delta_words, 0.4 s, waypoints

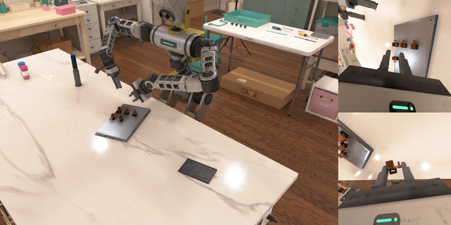R -318 846 1612, 33 92 -20, -51 35 79, 37. L -195 780 1353, -54 69 47, 55 72 -43, 24. Base. Camera 1683, 0 54 84, 100 0 0

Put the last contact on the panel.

R right 20 up 17 near 73 tipnear 20 ccw 31 tipleft 5 close 6 L left 11 down 3 away 6 tipaway 3 cw 3 tipleft 5 B500500500
